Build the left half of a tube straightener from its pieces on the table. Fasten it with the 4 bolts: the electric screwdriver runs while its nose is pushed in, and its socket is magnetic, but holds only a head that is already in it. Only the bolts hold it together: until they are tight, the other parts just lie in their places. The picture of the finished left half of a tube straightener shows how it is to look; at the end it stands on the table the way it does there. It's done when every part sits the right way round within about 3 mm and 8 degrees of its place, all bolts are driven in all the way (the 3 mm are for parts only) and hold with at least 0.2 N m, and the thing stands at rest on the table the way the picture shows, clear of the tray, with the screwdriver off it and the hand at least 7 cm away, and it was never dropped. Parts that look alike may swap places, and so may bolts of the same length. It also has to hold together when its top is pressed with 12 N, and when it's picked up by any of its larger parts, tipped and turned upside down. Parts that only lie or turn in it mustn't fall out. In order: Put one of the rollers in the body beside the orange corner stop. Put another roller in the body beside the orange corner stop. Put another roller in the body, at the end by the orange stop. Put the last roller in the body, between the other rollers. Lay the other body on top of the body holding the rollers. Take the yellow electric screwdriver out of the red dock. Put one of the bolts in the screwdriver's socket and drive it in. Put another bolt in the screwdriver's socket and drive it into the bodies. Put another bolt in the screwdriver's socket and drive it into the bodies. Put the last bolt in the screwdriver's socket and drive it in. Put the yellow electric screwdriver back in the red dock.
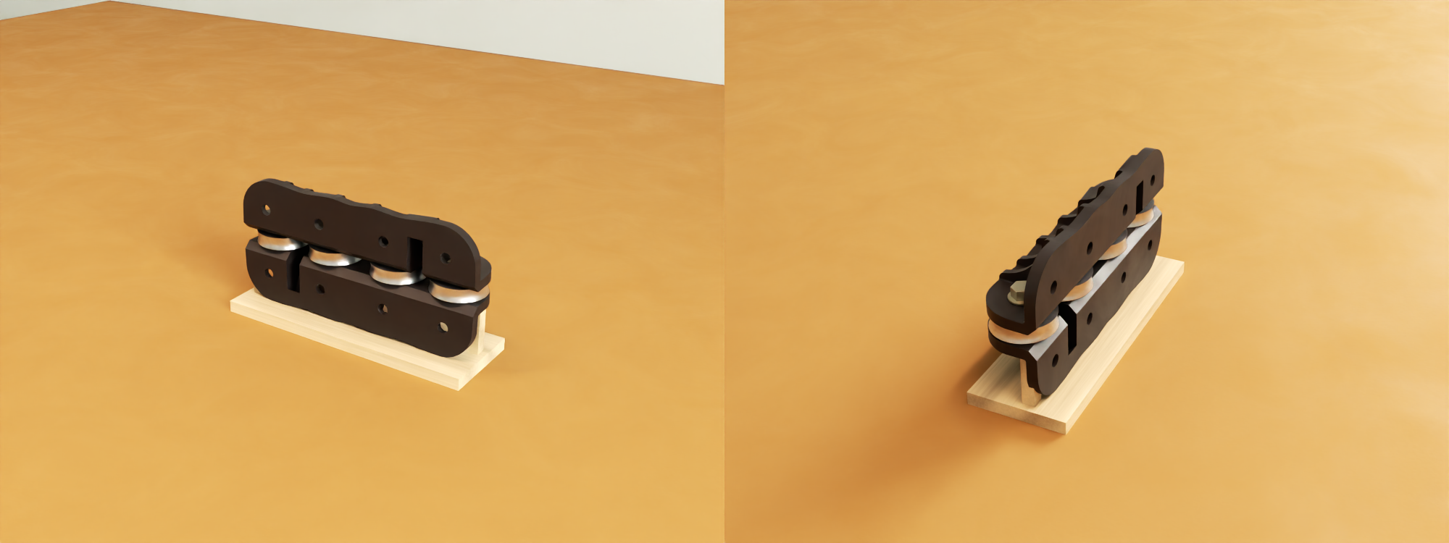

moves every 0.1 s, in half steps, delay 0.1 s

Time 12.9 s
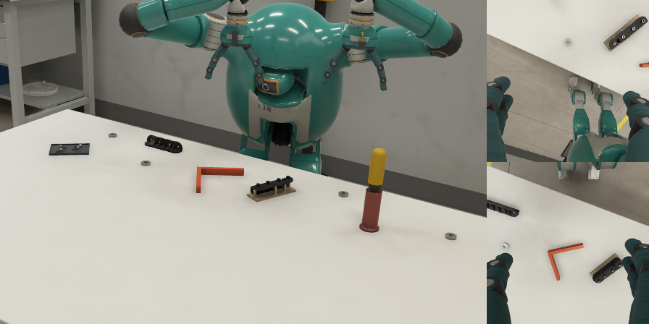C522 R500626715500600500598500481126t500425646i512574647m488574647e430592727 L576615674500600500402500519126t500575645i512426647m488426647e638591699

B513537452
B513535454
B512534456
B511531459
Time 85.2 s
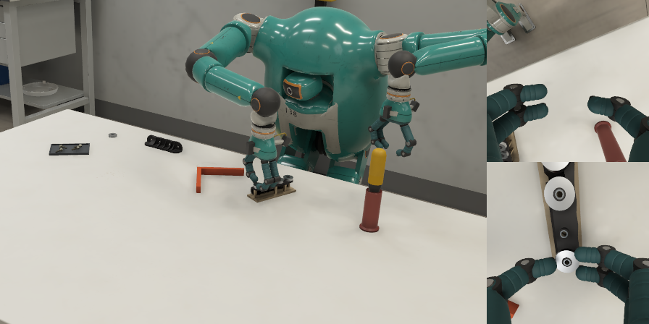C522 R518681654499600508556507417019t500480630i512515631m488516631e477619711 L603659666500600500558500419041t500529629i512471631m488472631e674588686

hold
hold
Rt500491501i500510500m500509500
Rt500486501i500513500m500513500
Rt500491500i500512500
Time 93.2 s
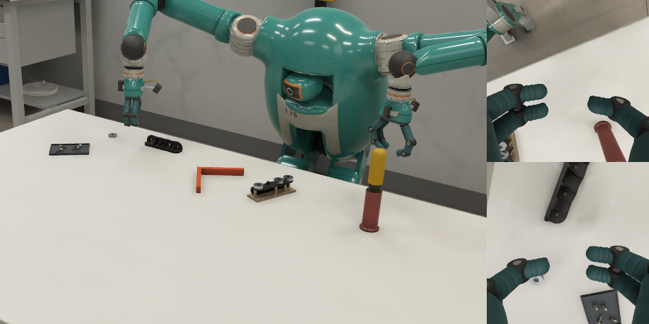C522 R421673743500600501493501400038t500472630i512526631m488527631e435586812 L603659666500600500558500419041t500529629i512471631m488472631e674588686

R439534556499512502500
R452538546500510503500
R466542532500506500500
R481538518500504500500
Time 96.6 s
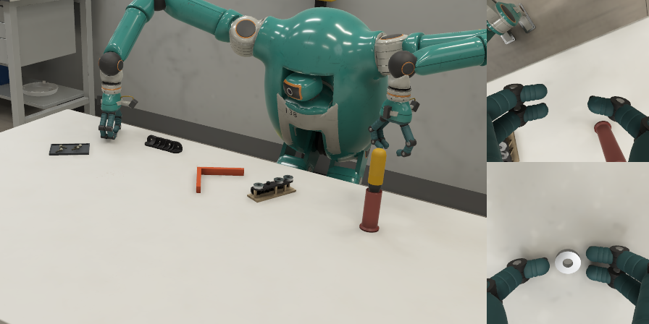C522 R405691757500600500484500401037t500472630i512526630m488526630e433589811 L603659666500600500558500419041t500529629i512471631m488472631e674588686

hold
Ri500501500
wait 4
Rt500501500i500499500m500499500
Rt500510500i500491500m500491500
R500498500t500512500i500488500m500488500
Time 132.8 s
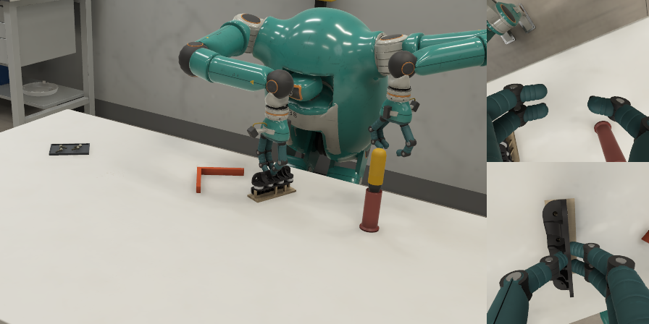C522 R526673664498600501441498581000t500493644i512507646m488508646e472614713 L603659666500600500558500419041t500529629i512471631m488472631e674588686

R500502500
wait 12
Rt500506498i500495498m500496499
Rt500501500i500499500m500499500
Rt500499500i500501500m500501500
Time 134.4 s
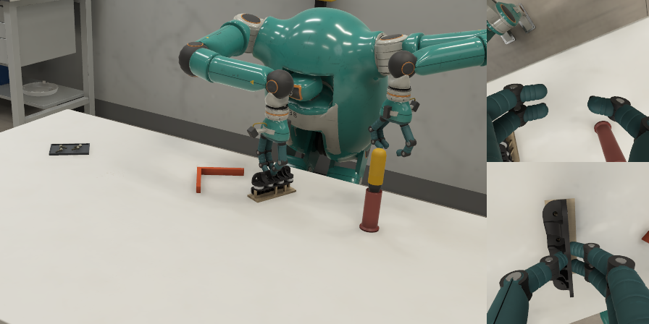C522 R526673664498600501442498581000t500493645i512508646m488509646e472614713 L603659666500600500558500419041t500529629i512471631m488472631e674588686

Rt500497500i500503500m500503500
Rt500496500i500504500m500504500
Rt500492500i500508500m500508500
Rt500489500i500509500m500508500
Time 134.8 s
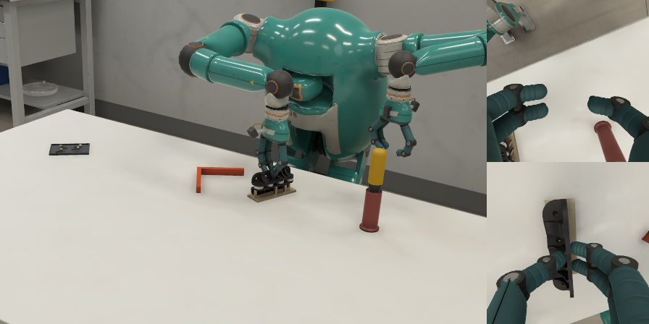C522 R526674664498600501441498581007t500488645i512512647m488513646e472614713 L603659666500600500558500419041t500529629i512471631m488472631e674588686

hold
hold
hold
hold
hold
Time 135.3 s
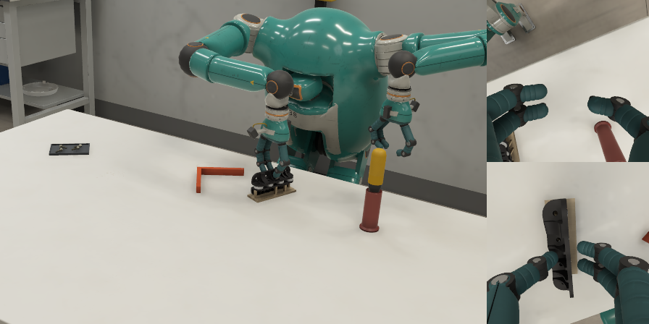C522 R526674664498600501441498581022t500480645i512519646m488519646e472614713 L603659666500600500558500419041t500530629i512471631m488472631e674588686

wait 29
Lt500501501m500499501
Lt500506507i500494506m500493506
Lt500518514i500479514m500479514
Lt500531516i500469516m500469516
Lt500536510i500467510m500467510
hold
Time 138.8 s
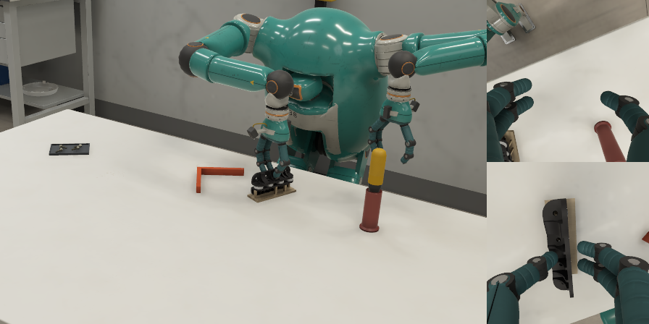C522 R526674664498600501442498581022t500480645i512519646m488519646e472614713 L603659666500600500558500419103t500560647i512440648m488440648e674588686

Lt500515498i500486499m500486499
hold
Lt500503499
hold
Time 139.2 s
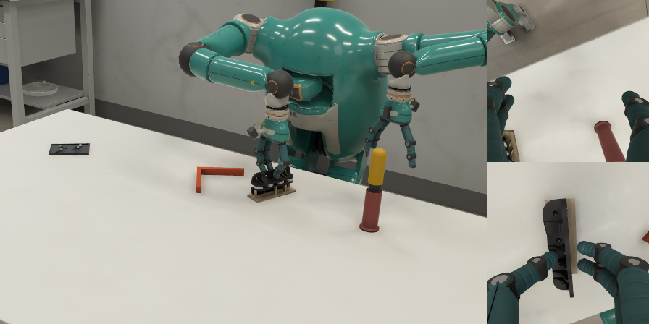C522 R526674664498600501441498581022t500480645i512519646m488519646e472614713 L603659666500600500558500419126t500575646i512426647m488426647e674588686

hold
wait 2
R500496500 L500492500
R500490500 L500482500t500497500i500502500m500503500
R500482500 L500466497500502500500t500489500i500511500m500511500
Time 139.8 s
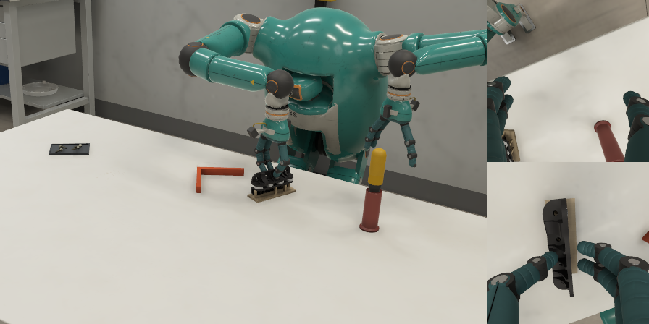C522 R526673664498600501441498581022t500480645i512519646m488519646e472614713 L603657666500600500558500419126t500574646i512427647m488427647e674588686

R500476500 L499450492500504500500t500488500i500512500m500512500
R500470500 L492434478500510500500t500490500i500511500m500511500
R502464501 L483422463500516500500t500493499i500510499m500511499
R502464501 L476420450500522500500t500494500i500511500m500511500
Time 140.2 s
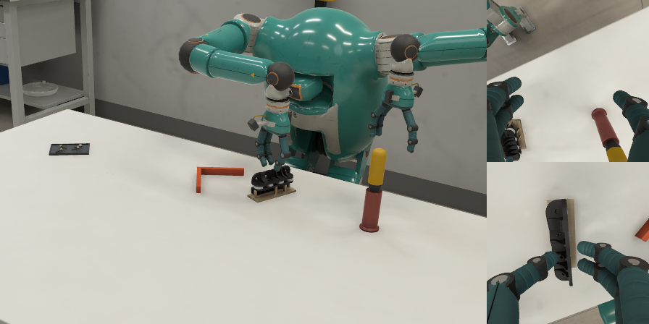C522 R526666664498600501442498581022t500480645i512519646m488519646e472611713 L602643661500600500552500415102t500561646i512441647m488442647e673586685

R500468500 L474428440500526500500t500494500i500511500m500511500
R500476500 L468444425500530500500t500494500i500512500m500511500e451486455
R499484502 L461458415500532500500t500493500i500504500m500505500
R500492500 L459478408498530499500t500492500i500505500m500505500
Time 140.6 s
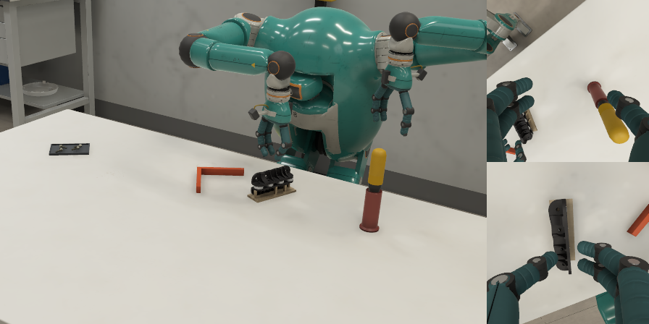C522 R526661664498600501442498581022t500480645i512519646m488519646e472607713 L595630646500600500533500405083t500554646i512454647m488454647e662584676

L459496405498530499500t500491500i500503500
L460500409498528499500t500501500m500503500
L463500419498524499500t500491499i500511499m500511499e436500464
L471500438497518500500t500478497i500520497m500520497
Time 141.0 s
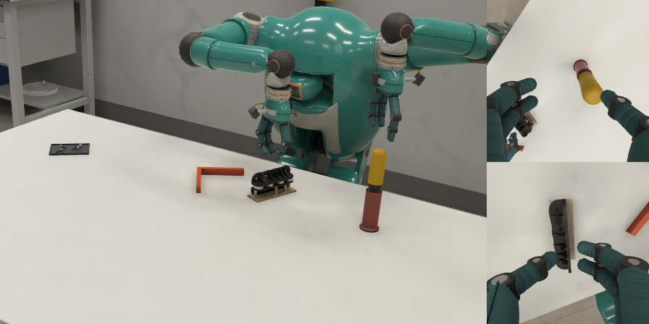C522 R526661664498600501442498581022t500480645i512519646m488519646e472607713 L586629627501600501512501401072t500548646i512458647m488459646e648585666

L483500461497510500500t500469494i500523496m500523496
L492502481497504500500t500504500i500492501m500492501
L498500493t500515502
hold
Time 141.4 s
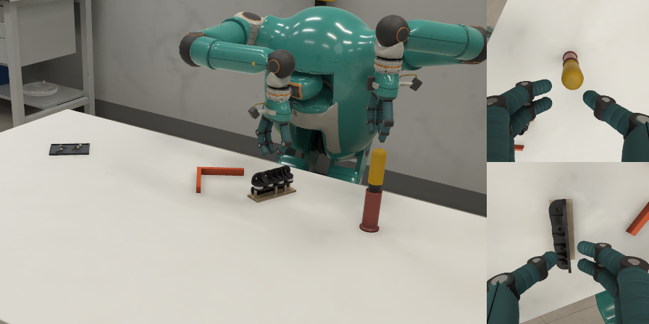C522 R526661664498600501442498581022t500480645i512519646m488519646e472607713 L584629621500600500507500400055t500537645i512464647m488464646e644585664

L500500500500500500500
hold
hold
hold
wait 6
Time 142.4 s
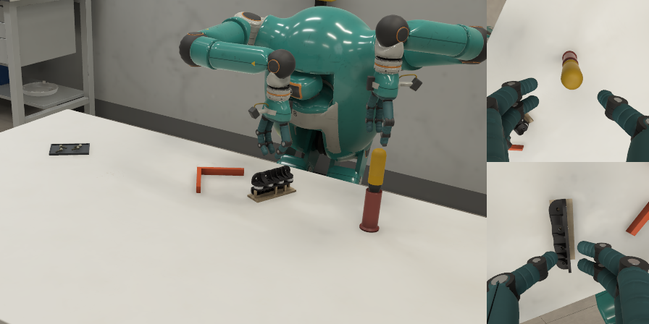C522 R526661664498600501442498581022t500480645i512519646m488519646e472607713 L584629621500600500507500400069t500544645i512457647m488458647e644585664

L500502500
L503508497
L504520495
L504536495
L503550497
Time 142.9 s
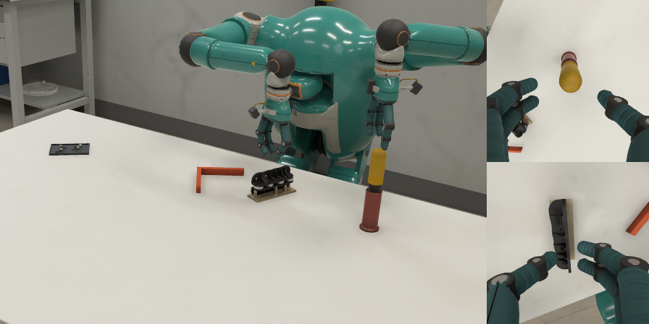C522 R526661664498600501442498581022t500480645i512519646m488519646e472607713 L584633621500600500507500400069t500544645i512457647m488458647e644587664

L501564498
L503574500
L502576501
L500572500
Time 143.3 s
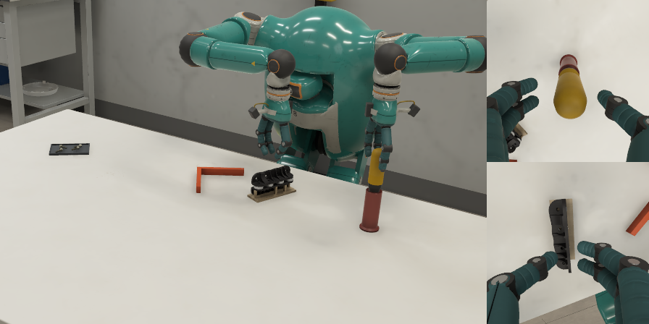C522 R526661664498600501442498581022t500480645i512519646m488519646e472607713 L585648620501600500508500400069t500544645i512457647m488458647e646592663

L500556500
L502540501
L500526500498500499500
L500518500e496498499
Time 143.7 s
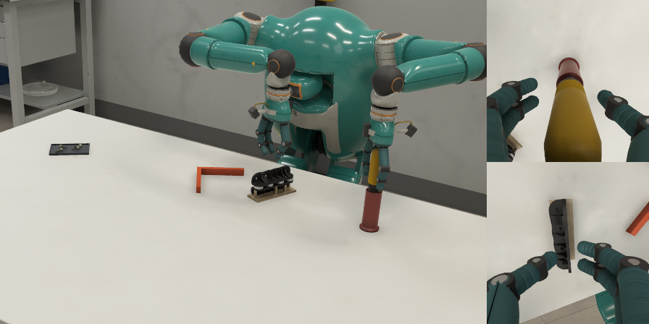C522 R526661664498600501442498581022t500480645i512519646m488519646e472607713 L585658620501600499507499400069t500544645i512457647m488458647e646595662

hold
hold
hold
R500498500
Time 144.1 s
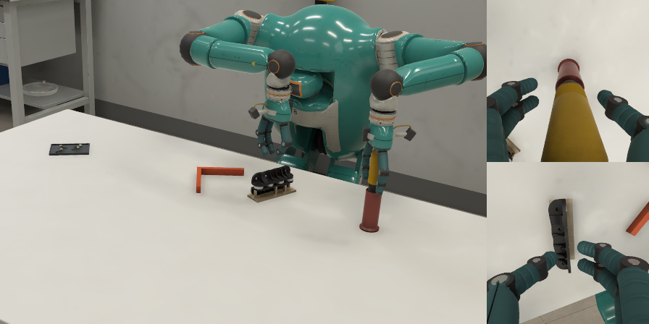C522 R526661664498600501441498581022t500480645i512519646m488519646e472607713 L585659621501600499507499400069t500544645i512457647m488458647e646595662

hold
hold
L500504500
L500508500
L500510500
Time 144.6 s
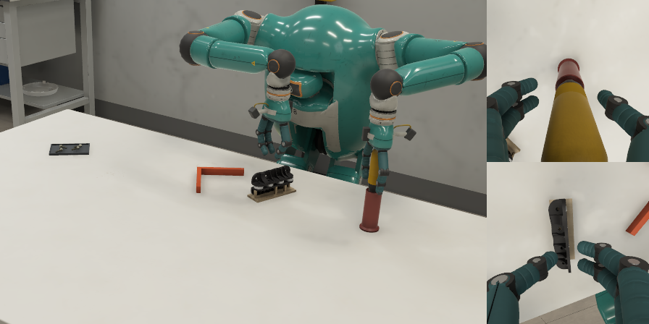C522 R526661664498600501442498581022t500480645i512519646m488519646e472606713 L585660621501600499507499400069t500544645i512457647m488458647e646595662

L500510500
L501508498
L501508498
hold
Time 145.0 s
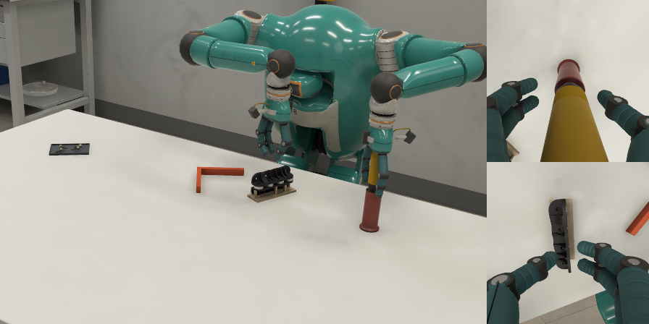C522 R526661664498600501442498581022t500480645i512519646m488519646e472606713 L585661620501600499507499400069t500544645i512457647m488458647e646595662

L500500500
hold
hold
hold
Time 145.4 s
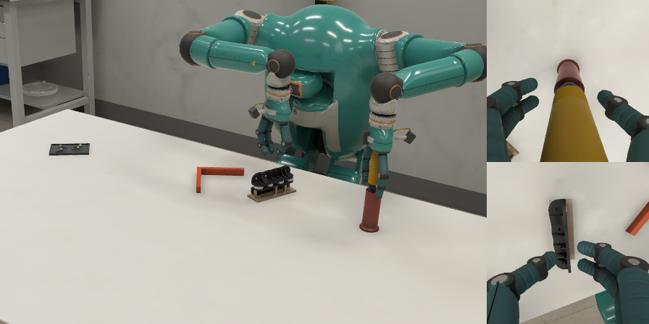C522 R526661664498600501442498581022t500480645i512519646m488519646e472606713 L585661620501600499507499400069t500544645i512457647m488458647e646595662

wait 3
Lt500495500i500505500m500505500
Lt500488500i500512500m500512500
Lt500488500i500512500m500512500
Lt500488500i500512500m500512500
Lt500488500i500512500m500512500
Lt500488500i500513500m500512500
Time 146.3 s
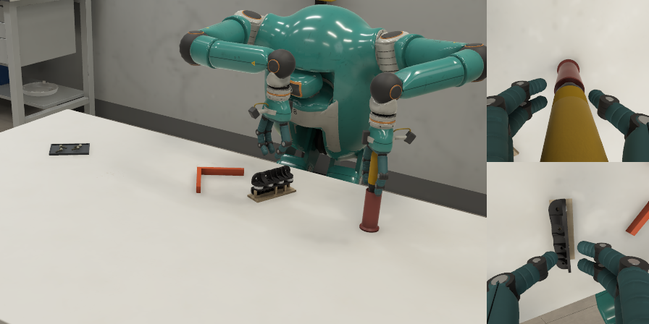C522 R526661664498600501442498581022t500480645i512519646m488519646e472606713 L585661620501600499507499400038t500528646i512472647m488473647e646595662

Lt500488500i500513500m500512500
Lt500498500i500506500m500506500
L500500503t500495497i500501498m500501498
Lt500487494i500506496m500506496
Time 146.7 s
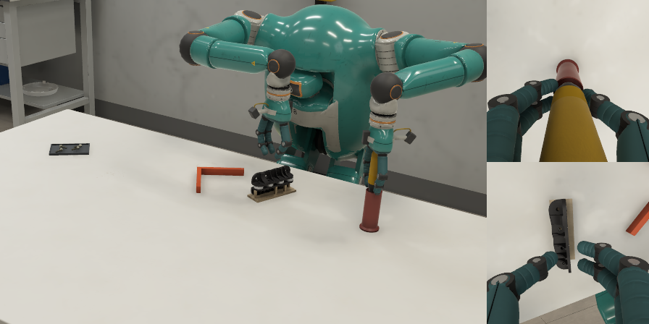C522 R526661664498600501442498581022t500480645i512519646m488519646e472606713 L585661620501600499507499400026t500525646i512481647m488481647e646595662

Lt500479491i500511495m500510495
Li500510496
Lt500480493i500511497m500511497
hold
hold
Lt500480492
hold
Li500510496
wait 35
Lt500479492i500509497
hold
hold
hold
hold
hold
hold
hold
hold
hold
hold
hold
hold
Rt500495503i500505502m500506503
Rt500479506i500521505m500522505
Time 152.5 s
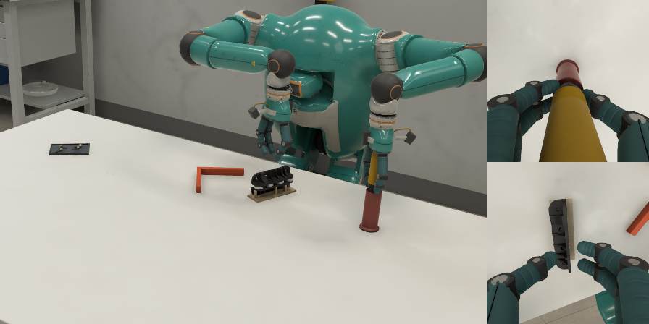C522 R526661664498600501442498581024t500479646i512520647m488520647e472606713 L585661620501600499507499400023t500523645i512483646m488482646e646595662

Rt500461504i500540503m500538503
Rt500454498i500545499m500541499
Rt500467496i500534496m500536496
Rt500481495i500520495m500522496
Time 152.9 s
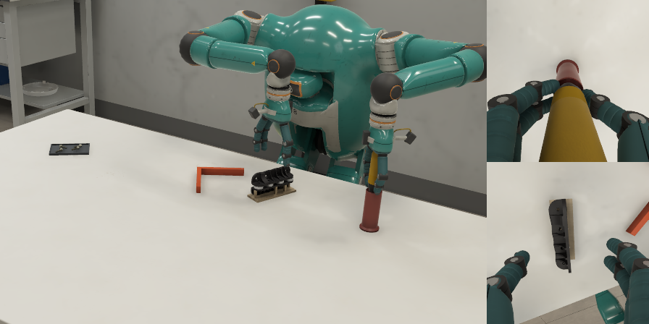C522 R526661664498600501442498581115t500433648i512565649m488564649e472606713 L585661620501600499507499400023t500523645i512483646m488482646e646595662

Rt500491497i500509497
hold
Rt500499499
hold
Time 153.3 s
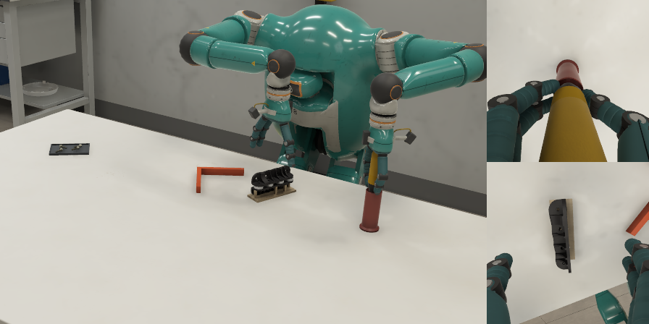C522 R526661664498600501442498581126t500425645i512574647m488574647e472606713 L585661620501600499507499400023t500523645i512483646m488482646e646595662

hold
hold
hold
hold
Lm500510497
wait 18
R500496500
R500490500 L500494503
R496482502500502500500t500507500i500494500m500494499 L500484503
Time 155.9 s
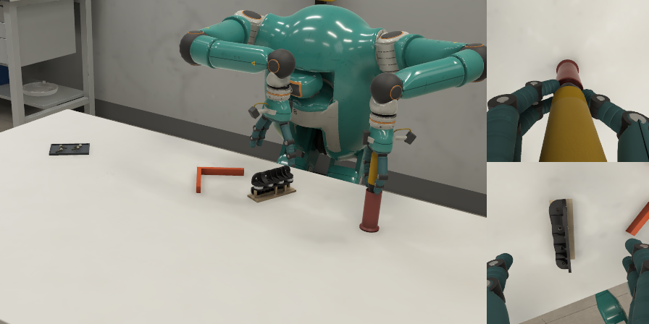C522 R526660664498600501441498581126t500425645i512574647m488574647e472606713 L585661620501600499507499400023t500523645i512483646m488482646e646595662

R482474506500512500500t500513500i500488500m500488499 L499466504
R464472512499524502500t500512500i500488500 L499444504m500511496
R441484519497538500500t500509500i500489500m500489500 L500420500
R422496527497550500500t500506500i500489500m500488500 L500406500
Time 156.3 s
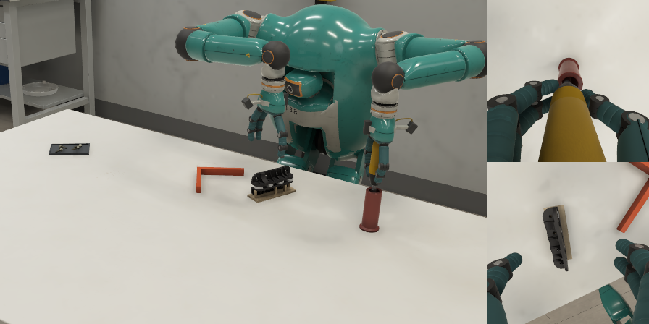C522 R519655666498600500456499590105t500439645i512560647m488561646e466604717 L585650621501600499507499400023t500522645i512482646m488482646e647592663

R407504533498560499500t500505500i500489500m500487500 L497404503502502501500
R401506536497564500500t500505500i500489500m500488500e424498562 L491410508502504501500
R401508536497562500500t500506500i500489498m500488496 L476426517502510501500
R403510535499562502500t500507500i500489493m500488491 L456444526503518505500
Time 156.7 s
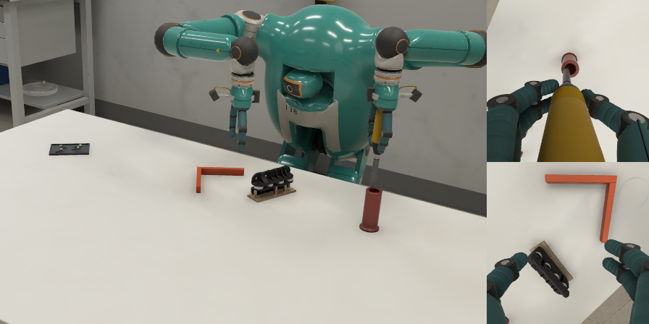C522 R496656674498600499506502600081t500446646i512545646m488543645e450604730 L582631623499600500502500400023t500522645i512482646m488481646e644586664

R403510535500564500500t500509500i500488488m500487485 L431468537502526510500t500481492i500511496
R403506535497566500500t500509498i500488486m500488488 L417486546503530513500
R400508535497566500500t500509494i500489490m500489493e451492573 L413494550503532513500e463496488
R397512535497566500500t500509491i500490495m500490498 L415496555503534513500
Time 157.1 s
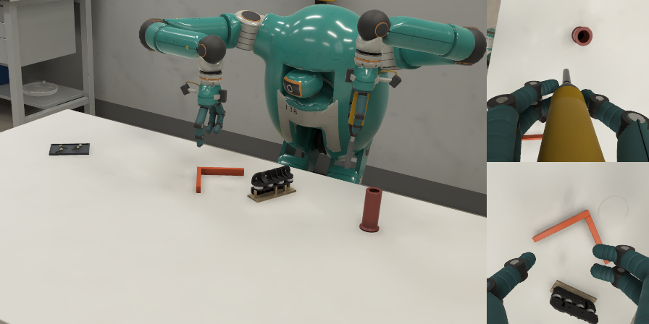C522 R474658681497600498553503585054t500458642i512529631m488528631e438604745 L564628633491600503479501402023t500522645i512482646m488481646e637585661

R396516537498566499500t500510487i500491498m500488499 L416494556503536513500
R393518540496566499500t500511489i500488499m500489499 L415494555504536514500
R395518541496566499500t500509493i500495500m500495500 L415496555504536514500
R398516541496566499500t500507497i500495500m500496500 L415496555504536514500
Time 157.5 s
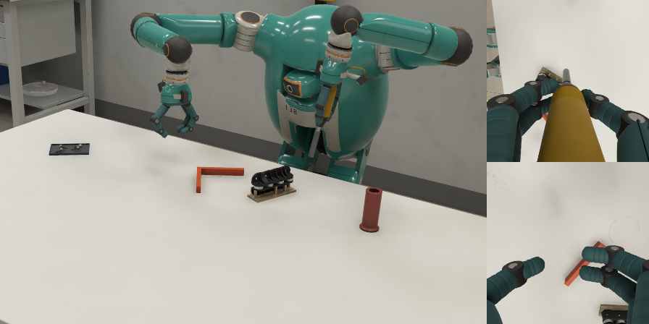C522 R452662690497600496587504549031t500470630i512519630m488518631e431604761 L545627645483598509454500411023t500521645i512482646m488481646e627586658

R399514539497566497500t500506499i500496500e484488564 L416498553503536513500
R397512538497566497500t500505500 L414500552503534513500
R399514536496568499500t500507500 L412500555504534514500
R401516536496566499500t500506500 L415498555504534514500
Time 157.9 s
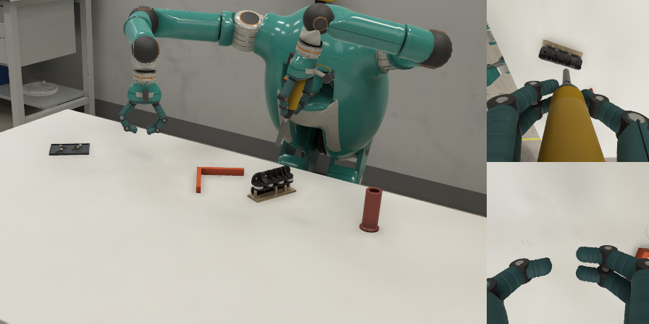C522 R432665697497600495600503507022t500476629i512516630m488516631e428602774 L529627655478596516435498424023t500521645i512482646m488481646e614588657

R401514533496566499500t500506500 L424496549503532513500
R400516532497566497500t500502500 L439498541501526511500
R398516534497566497500t500502499i500497499m500497499 L456498526501516508500
R397516538495566496500t500505497i500494498m500494498e498496519 L472498516502510504500e476496504
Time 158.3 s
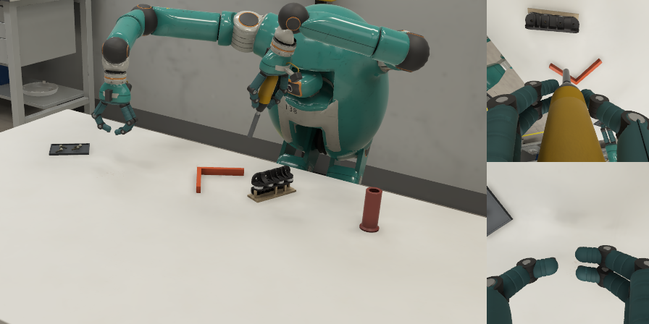C522 R411668704497600494591501459017t500481629i512515630m488515630e427602781 L515627664475594522422493438023t500521645i512482646m488481646e602590657

R403512537494564498500t500507496i500493497m500494497 L487498507
R410510535496562499500t500501501i500502501m500502501
R410514532497562497500 L502494501499500502500
R410528532495564496500
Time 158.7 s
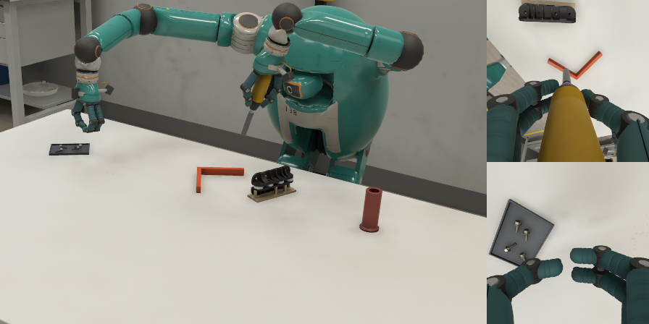C522 R390671712496600493562497421011t500485628i512513630m488513630e427603782 L513627665474594523420493440023t500521645i512482646m488481646e601589657

R415538529494560498500
R426544525496550499500
R446544516498536499500
R468538510500524500500
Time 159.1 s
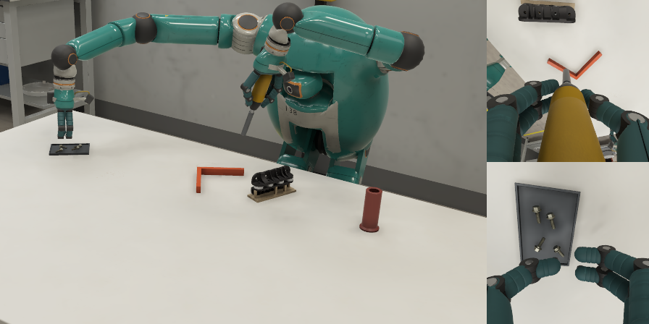C522 R374680717496600492528493404014t500484629i512515630m488515631e427610776 L513627665474594522421493440023t500521645i512482646m488481646e601589657

R486526504
R493516502
L500498500
hold
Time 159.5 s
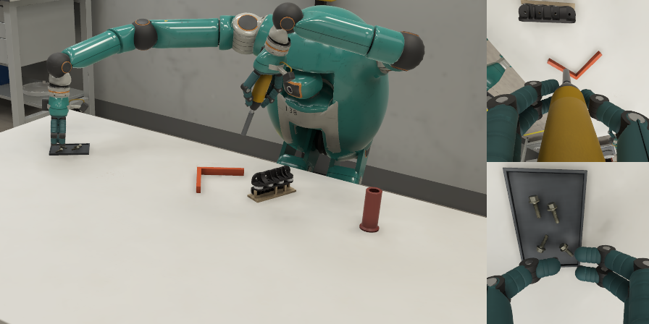C522 R372684718495600492524493403014t500484629i512515630m488515631e427613775 L513627665474594523421493440023t500521645i512482646m488481646e601589657

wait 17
Lm500512495
hold
hold
hold
hold
hold
hold
hold
hold
hold
hold
hold
hold
R498504499493500502500
R494508498485498503500
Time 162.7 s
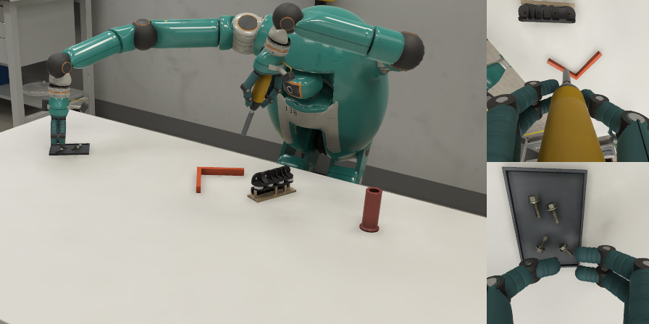C522 R372684718495599491524493403014t500484629i512515630m488515631e427612776 L513627665474594523421493440023t500521645i512482646m488481646e601589657

R492512501481498505500
R490510502482498506500
R494506501489498504500
hold
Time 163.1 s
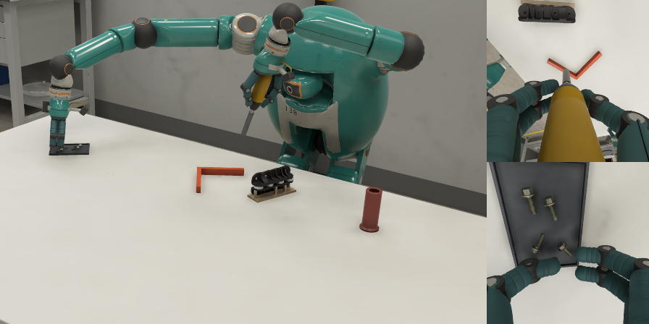C522 R370686717491597479526482405014t500484629i512515630m488515631e426612782 L513627665474594523421493440023t500521645i512482646m488481646e601589657

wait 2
Lm500512496
hold
R500502500
R499506502
R500508500
